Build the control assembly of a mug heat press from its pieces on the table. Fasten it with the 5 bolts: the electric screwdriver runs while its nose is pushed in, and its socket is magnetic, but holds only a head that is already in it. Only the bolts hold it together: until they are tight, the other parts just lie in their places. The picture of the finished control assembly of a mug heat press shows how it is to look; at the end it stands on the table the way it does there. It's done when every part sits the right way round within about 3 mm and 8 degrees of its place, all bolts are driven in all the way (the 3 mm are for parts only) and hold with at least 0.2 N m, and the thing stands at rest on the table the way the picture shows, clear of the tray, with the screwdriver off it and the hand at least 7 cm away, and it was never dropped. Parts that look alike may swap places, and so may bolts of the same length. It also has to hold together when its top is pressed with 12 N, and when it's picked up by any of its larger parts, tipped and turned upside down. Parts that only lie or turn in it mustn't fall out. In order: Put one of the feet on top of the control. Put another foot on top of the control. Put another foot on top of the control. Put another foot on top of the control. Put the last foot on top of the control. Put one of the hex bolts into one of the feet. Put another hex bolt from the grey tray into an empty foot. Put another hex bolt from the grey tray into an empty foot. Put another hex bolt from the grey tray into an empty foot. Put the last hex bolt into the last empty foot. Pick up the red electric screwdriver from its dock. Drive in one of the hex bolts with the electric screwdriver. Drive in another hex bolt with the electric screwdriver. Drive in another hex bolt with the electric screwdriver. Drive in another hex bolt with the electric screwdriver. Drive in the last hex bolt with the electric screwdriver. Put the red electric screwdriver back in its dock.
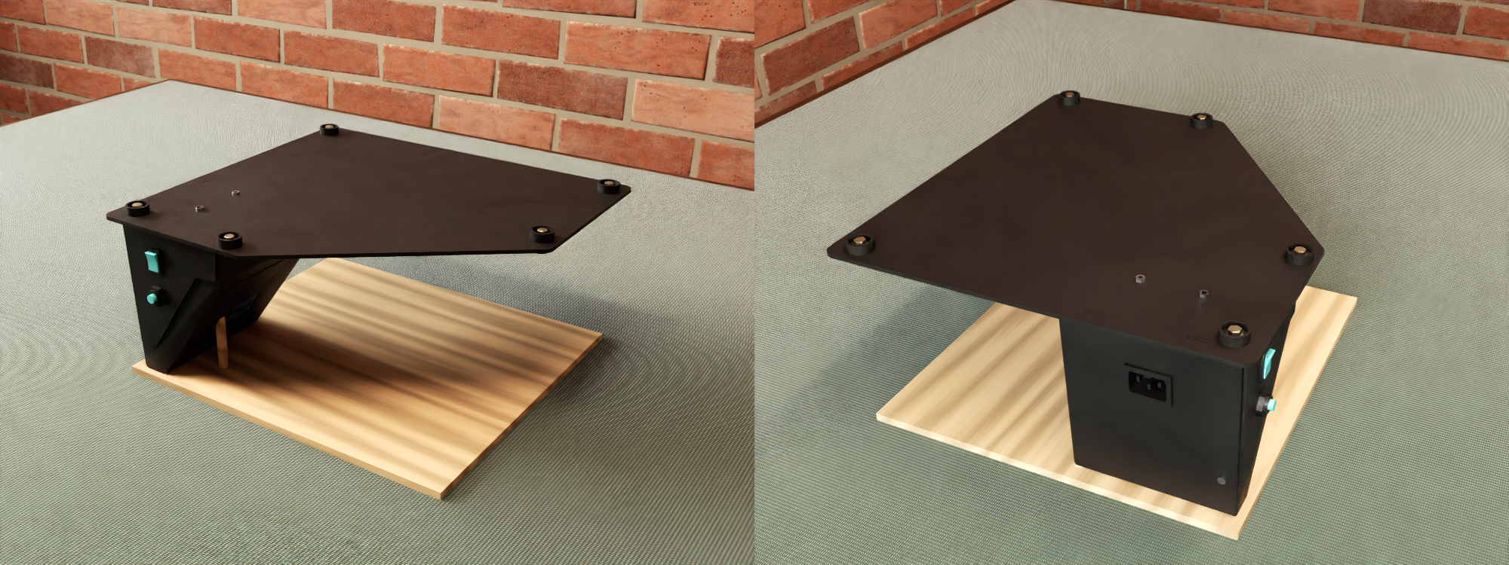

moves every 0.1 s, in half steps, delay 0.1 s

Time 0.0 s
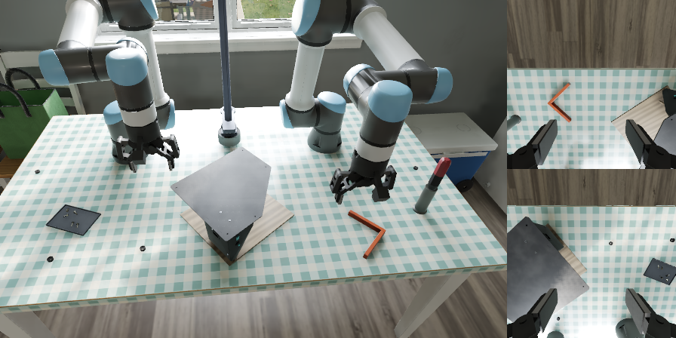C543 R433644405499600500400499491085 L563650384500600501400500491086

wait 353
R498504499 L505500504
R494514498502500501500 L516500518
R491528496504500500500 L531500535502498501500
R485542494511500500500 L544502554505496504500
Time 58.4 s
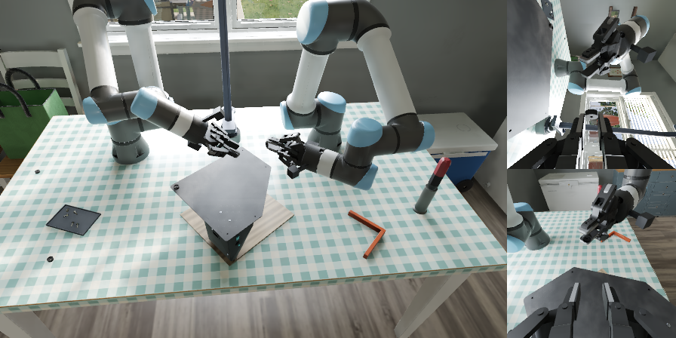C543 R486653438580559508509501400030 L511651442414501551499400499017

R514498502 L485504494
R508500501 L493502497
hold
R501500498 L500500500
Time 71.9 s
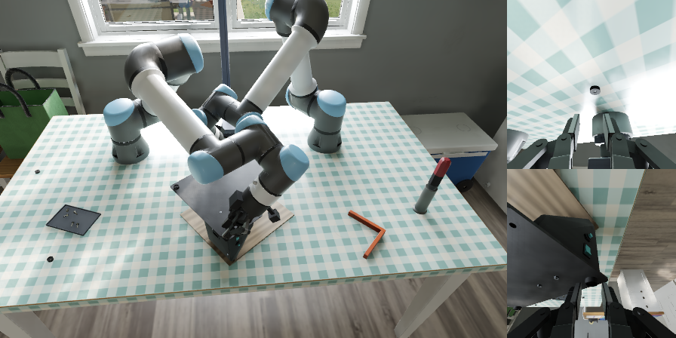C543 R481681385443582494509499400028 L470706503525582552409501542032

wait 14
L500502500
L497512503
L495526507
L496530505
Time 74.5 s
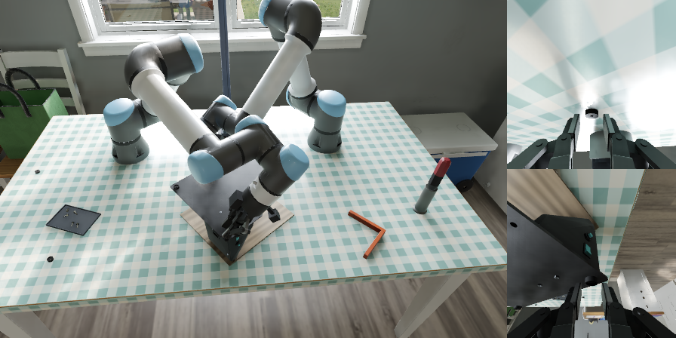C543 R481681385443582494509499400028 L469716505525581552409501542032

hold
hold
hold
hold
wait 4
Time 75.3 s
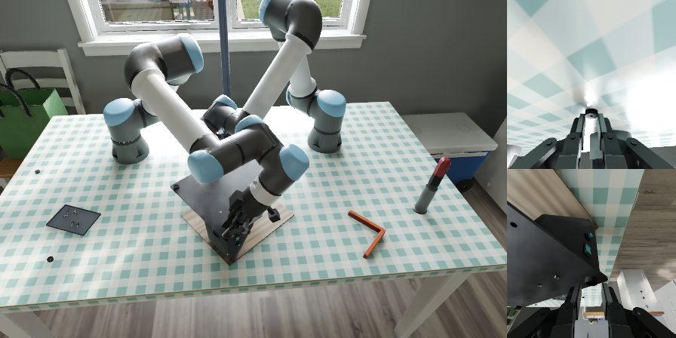C543 R481681385443582494509499400028 L469716505524582552409500542017

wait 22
R500498500 L500498500
R500488500 L500484500
R500476500 L500466500
R499468506501500494500 L500446500
R501466513502500486500 L500434500501500498500
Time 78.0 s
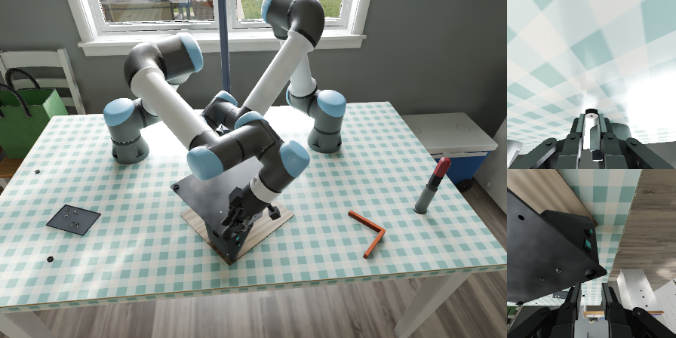C543 R481678385443582494510499400028 L469711505524582552409500542017

R501468522501500477500 L500428500
R500478530503500473500 L500428500
R500482535504500471500 L499428497502500501500
R502484536502500470500 L499428497504500506500
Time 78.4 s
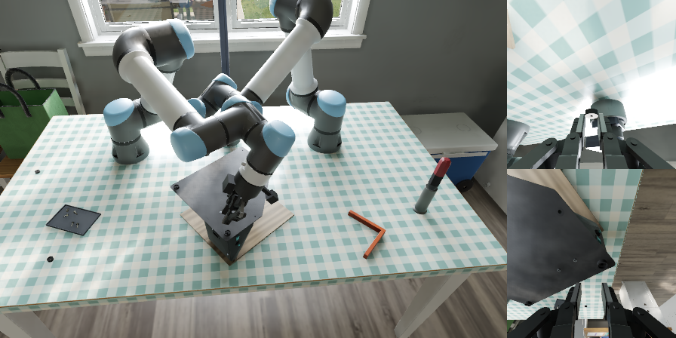C543 R481672391458591496509499400028 L469695505524582552409500542017

R502484536502500470500 L503434493511496516500
R502486536503500468504 L506442485516494524500
R500486535505500469500 L511452479515494531500
R500484535505500469496 L516460474514494532500
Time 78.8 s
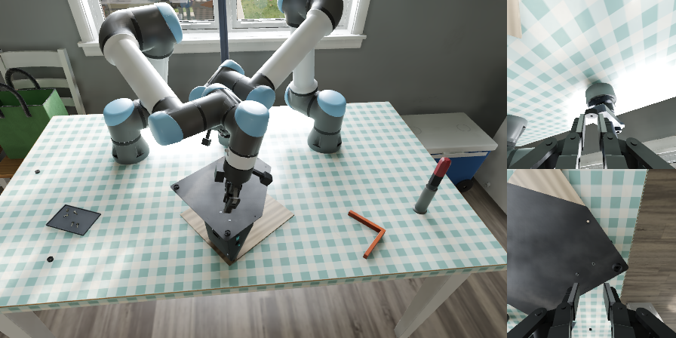C543 R481669399479598497509499400031 L470681502511580559409484539017

R500486535502500470500 L521470468514492532500
R500486535502500470500 L525476458514492532500
R500486535505500469500 L530478452514492532500
R503486534505500469500 L533478449512492532500
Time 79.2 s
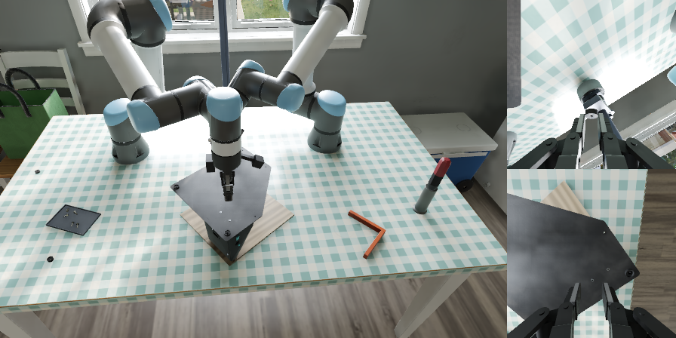C543 R481666406502600499509499400029 L475675494487573567415458530017

R503486534504500471500 L533478449510492533500
R500486535504500471500 L531480448510492533500
R500486535502500470500 L531480448510492533500
R501486533502500470504 L530480450507490534500
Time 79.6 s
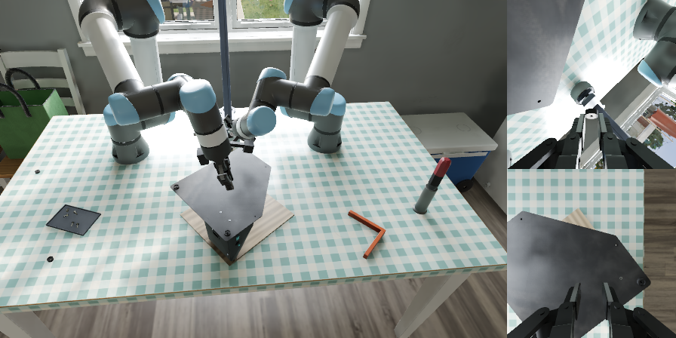C543 R481663414524597502509500400029 L482670483465562570427435521017

R500484535505500469500 L531478448507490534500
R498484534504500471497 L531478448507490534500
R500486535504500471500 L529478447507490534500
R500486535504500471500 L529480447505488533500
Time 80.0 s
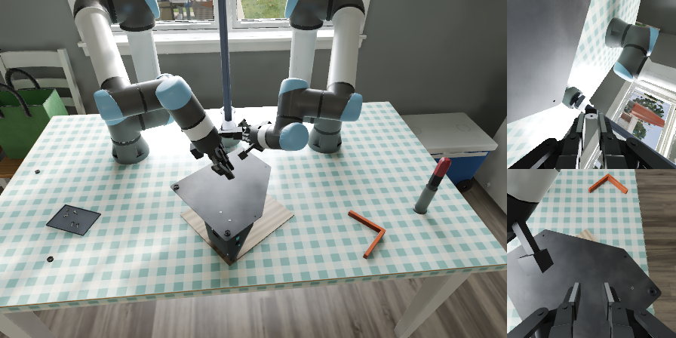C543 R482659422545589503509499400030 L489665471445547569445417512017

R500484535504500471500 L532478446505488533500
R500484535505500469500 L533478444505488533500
R500486535505500469500 L532478446505486533500
R502484536502498470500 L531478448505486533500
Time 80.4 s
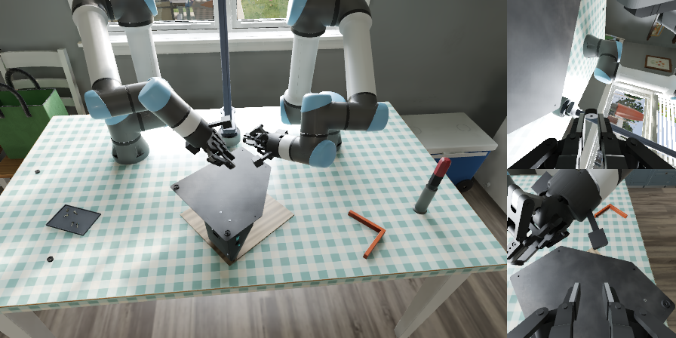C543 R482656430564577505508500400030 L496660459429529564466406505017

R507486534502498470500 L531478448503486534500
R511488529504500471500 L531478448503484534500
R517492521505500478500 L530480452502486529500
R525496513502498486500 L527482457503488523500
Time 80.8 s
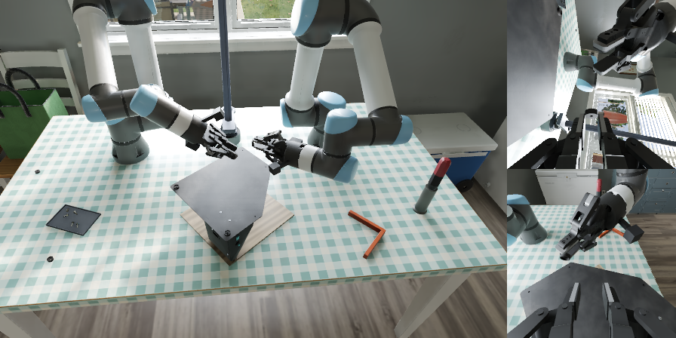C543 R484653437578562506508500400030 L503655448417509554490401501017

R525500507 L521486466502492516500
R521500502501500498500 L516490474500496509500
R514500502 L508494486
R508500501 L506496492
